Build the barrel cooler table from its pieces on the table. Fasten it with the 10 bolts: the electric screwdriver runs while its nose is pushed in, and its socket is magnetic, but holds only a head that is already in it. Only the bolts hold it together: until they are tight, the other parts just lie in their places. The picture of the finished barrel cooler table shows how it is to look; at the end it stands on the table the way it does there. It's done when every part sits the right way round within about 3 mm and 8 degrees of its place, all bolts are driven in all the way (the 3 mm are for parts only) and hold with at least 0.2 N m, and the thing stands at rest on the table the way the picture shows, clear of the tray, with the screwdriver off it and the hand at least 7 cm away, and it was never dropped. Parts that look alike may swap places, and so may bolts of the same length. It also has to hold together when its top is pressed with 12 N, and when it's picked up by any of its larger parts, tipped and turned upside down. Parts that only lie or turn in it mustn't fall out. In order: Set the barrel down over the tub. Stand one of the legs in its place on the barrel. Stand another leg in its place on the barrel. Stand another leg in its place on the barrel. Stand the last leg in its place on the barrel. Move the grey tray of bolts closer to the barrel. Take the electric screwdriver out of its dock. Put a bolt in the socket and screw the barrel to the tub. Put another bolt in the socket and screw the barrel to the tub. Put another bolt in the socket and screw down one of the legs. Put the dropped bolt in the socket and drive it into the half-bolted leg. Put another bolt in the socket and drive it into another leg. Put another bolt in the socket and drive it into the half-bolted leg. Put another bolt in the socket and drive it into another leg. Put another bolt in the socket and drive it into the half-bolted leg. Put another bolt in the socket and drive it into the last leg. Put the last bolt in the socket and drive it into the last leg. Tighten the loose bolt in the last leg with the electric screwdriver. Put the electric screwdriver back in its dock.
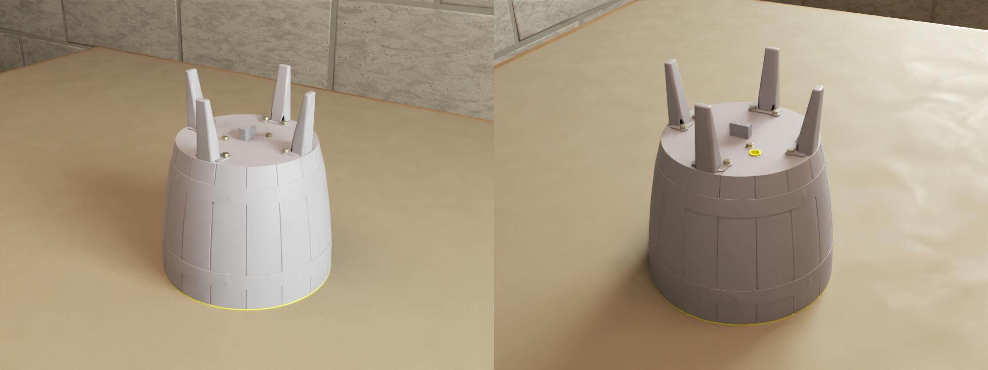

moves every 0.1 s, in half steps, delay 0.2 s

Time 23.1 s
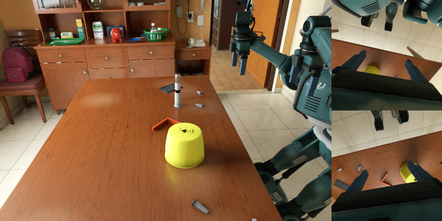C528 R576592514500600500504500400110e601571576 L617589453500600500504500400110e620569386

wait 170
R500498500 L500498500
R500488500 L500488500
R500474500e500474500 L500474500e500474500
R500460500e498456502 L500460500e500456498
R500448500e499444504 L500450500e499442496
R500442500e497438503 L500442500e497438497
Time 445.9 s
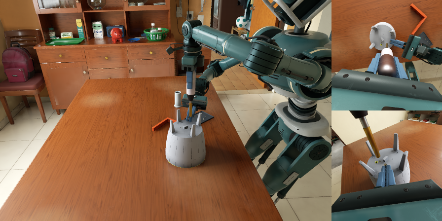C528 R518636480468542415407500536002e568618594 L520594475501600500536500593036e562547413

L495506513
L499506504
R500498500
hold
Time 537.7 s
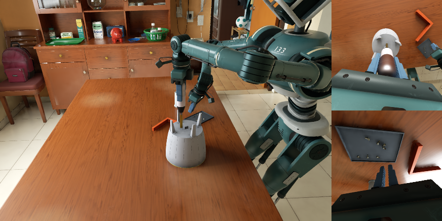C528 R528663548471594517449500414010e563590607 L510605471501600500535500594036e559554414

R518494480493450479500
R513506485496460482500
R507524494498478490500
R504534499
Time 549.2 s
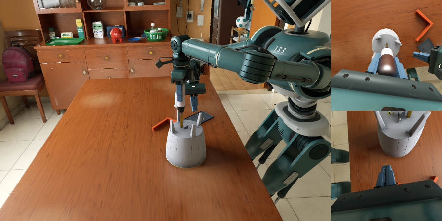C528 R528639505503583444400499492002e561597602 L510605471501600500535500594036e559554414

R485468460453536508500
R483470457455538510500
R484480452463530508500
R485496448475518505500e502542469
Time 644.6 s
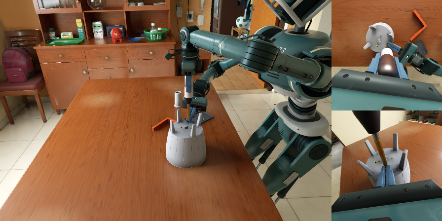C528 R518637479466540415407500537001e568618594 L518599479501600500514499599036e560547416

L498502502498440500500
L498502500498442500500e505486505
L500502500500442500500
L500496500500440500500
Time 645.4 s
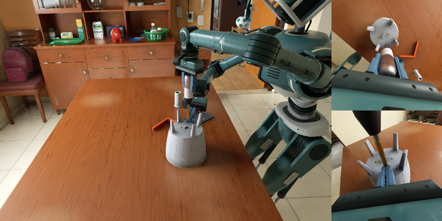C528 R518637479466540415407500537001e568618594 L518599479501600500434500575036e561543418

hold
hold
hold
hold
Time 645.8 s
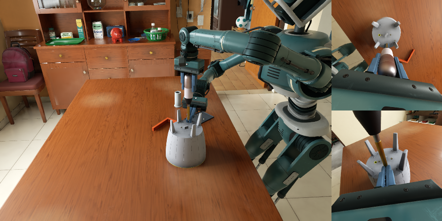C528 R518637479466540415407500537001e568618594 L518599479501600500419501558036e562542418

hold
hold
L500498500
hold
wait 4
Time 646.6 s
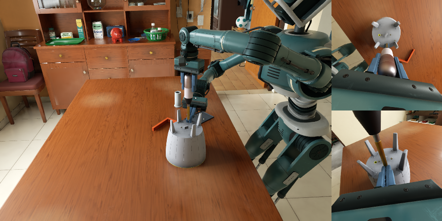C528 R518637479466540415407500537001e568618594 L518599479501600500419501558036e562542418

hold
hold
hold
hold
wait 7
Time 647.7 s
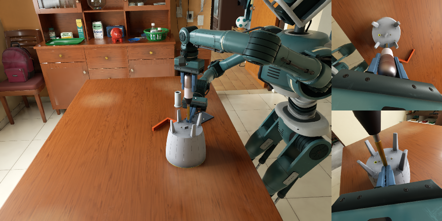C528 R518637479466540415407500537001e568618594 L518599479501600500419501558036e562542418

hold
hold
hold
hold
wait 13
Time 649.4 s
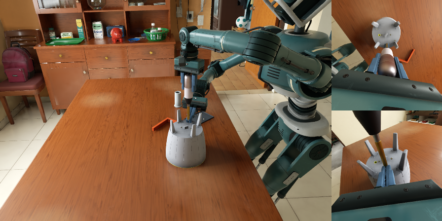C528 R518637479466540415407500537001e568618594 L518599479501600500419501558036e562542418

hold
R500508500502500500514
R500508500502500500512
hold
L500496500
hold
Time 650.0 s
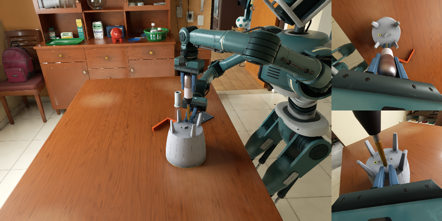C528 R518637479466540415407500537013e568619594 L518599479501600500419500558036e562542418

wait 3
R503506503
R503498505 L500494500
R505492515 L500492500500506500500
R511486530 L500490500500520500500
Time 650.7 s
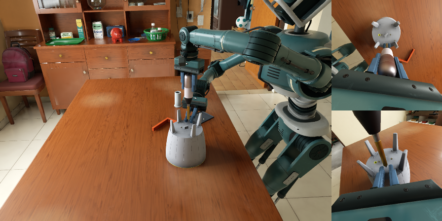C528 R518637479466540415407500537013e569618594 L518599479501600500419500558036e562542418

R518480545 L500492500500536500500
R522468557502500500500e520468555 L500496500500548500500
R524468562507508494495 L502498500500556500500
R520484563520520488500 L502498500500560500500
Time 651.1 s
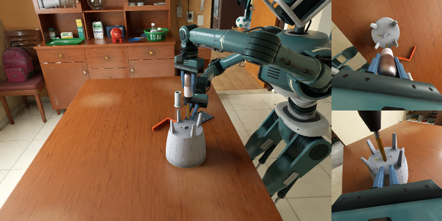C528 R521634487466541415407500537013e572615603 L518598479501600500431501572036e561542418

R515506560531532481500 L500498500502554500500
R508518556534538478500 L498498500502536500500
R505526550535542474500e478494484 L494500501500528500500
R506526548535542472500 L491498506500536502500e496502509
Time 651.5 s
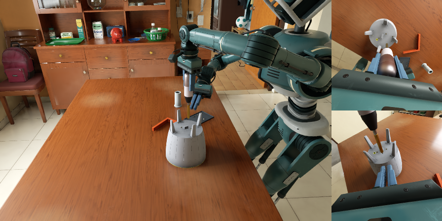C528 R525631498460554426413501549006e575613607 L518598479501600500461500592036e561544418

R508526547534542470500 L488498509500548502500
R510526547532542467500 L485498507500554500500
R512526547529542463500 L483498508500554500500
R514524544527540462500 L486498509502550500500
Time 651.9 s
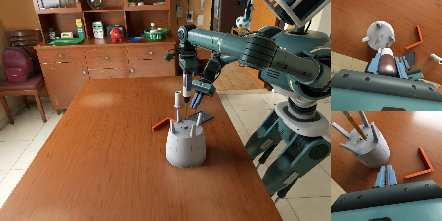C528 R527637510456580459434502575006e569611602 L516598480501600500492500600036e559546420

R516522544524540460500 L489498506502546502500
R517522543520542459500 L491502504500536502500
R519522543516542460500 L493506504500524500500
R519522543514542460500e487482497 L497510503500512500500
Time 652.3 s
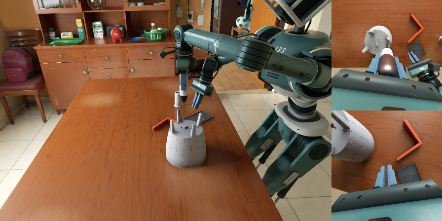C528 R529642518470594483456502590006e565610597 L513598482501600501524499597036e558547421

R518522545510546463500e489464515 L500510500500504500500
R516524548506552472500 L502508500
R518526547502556481500 L502506502
R519528549499558488500e531508538 L500506502
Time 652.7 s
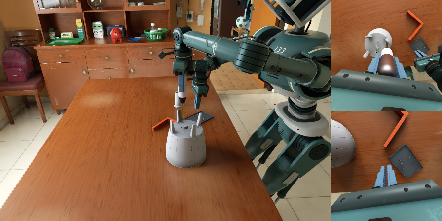C528 R533646527495600498487501599006e563607597 L512600482501600500535499594036e557549422

R515526552498560490500 L500506500
R513526552498560490500 L500504500
R511524553496558493500 L500504500
R513526552496558493500 L500504500
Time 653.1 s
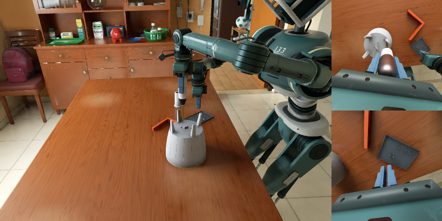C528 R537652538506600498530500596006e569608604 L512602482501600500535499594036e557550422

R514526548494558493500
R514528544495556495500 L500500500
R512532536497544497500
R507540523497526497500
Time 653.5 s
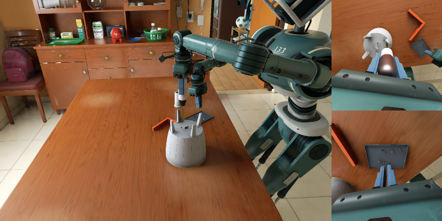C528 R539658548509599491567500574006e579609614 L512603482501600500535500594036e557550422

R502540510
R500530502500502500500
R500516498
hold
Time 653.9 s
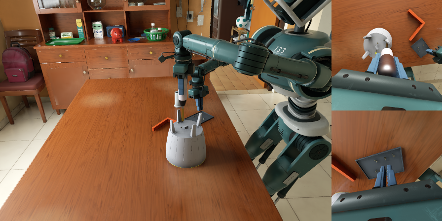C528 R541665554509599487582500558006e585610618 L512603482501600500535500594036e557550422

R500502500
hold
hold
hold
hold
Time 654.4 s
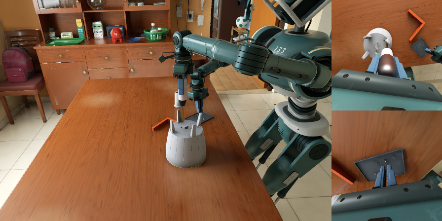C528 R541667554509599487582500558006e585611617 L512603482501600500535500594036e557550422

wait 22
R500504500500502500500
R500512500500506500500 L502496500
R500520500500510500500
R500524498500510500500 L502496498
R500520498500508500500
R500514498
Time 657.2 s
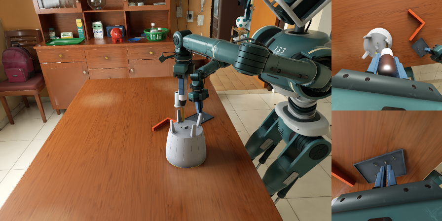C528 R541670554509599487584500555006e586611617 L512603482501600500535500594036e557550421

R500510500 L502498500
R500510500 L502500500
R500508500
hold
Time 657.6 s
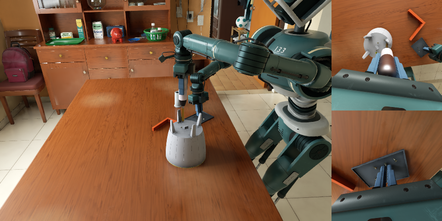C528 R541673553508599486586500552006e586613617 L513603482501600500535500594036e557550421

hold
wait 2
L500498500
hold
hold
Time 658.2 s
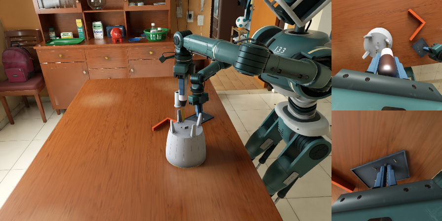C528 R541674553508599486586500552006e586613616 L513603482501600500535500594036e557550421

hold
hold
hold
hold
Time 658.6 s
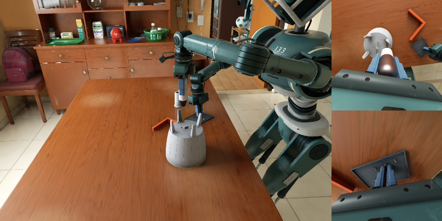C528 R541674553508599487586500552006e586613616 L513603482501600500535500594036e557550421

hold
hold
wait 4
R502502500500500500494
hold
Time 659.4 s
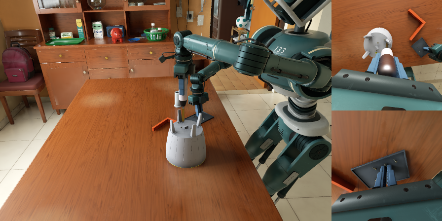C528 R541674553508599487586500552006e586613616 L513603482501600500535500594036e557550421

hold
L498496500
L498498500
L500502500
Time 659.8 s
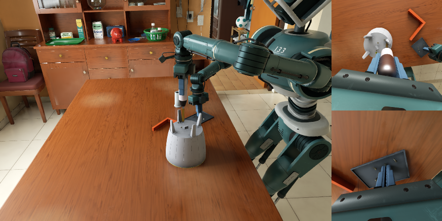C528 R541674553508599487586500552002e586613616 L513603481501600500535500594036e557550421

L500508500
L500510500
L500512500
L498512500
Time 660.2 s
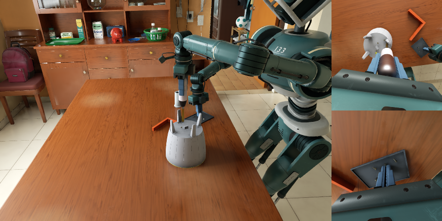C528 R541674553508599486586500552002e586613616 L512604482501600500535499594036e557551421

hold
L498508498
hold
L499508496
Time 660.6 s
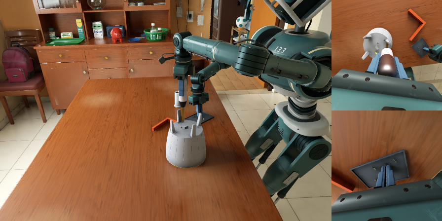C528 R541674553508599486586500552002e586613616 L512604482501600500535499594036e556551421

L502508498
L502508500
L502508502
L500508502
